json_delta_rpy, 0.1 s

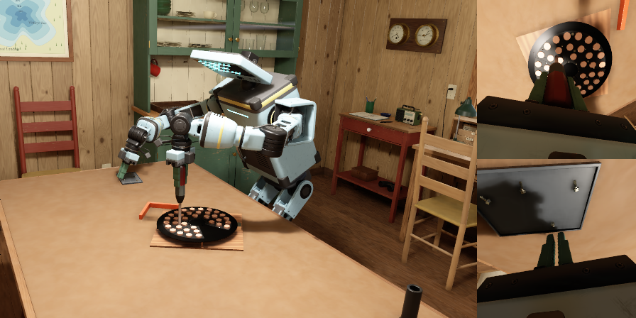R 608 -295 30, 42 3 -91, -7 100 0, 7. L 591 304 196, 0 0 -100, -87 -50 0, 32. Base. Camera 1220 1587 719, -54 -79 -29, -84 54 6

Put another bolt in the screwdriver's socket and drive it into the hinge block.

{"right": {"position": {"x": -1.1, "y": -0.3, "z": -1.1}, "rotation": {"roll": 0.1, "pitch": -2.1, "yaw": 0.0}, "grip": 0.08}, "left": {"position": {"x": 0.0, "y": -0.1, "z": -0.6}, "grip": 0.00}}
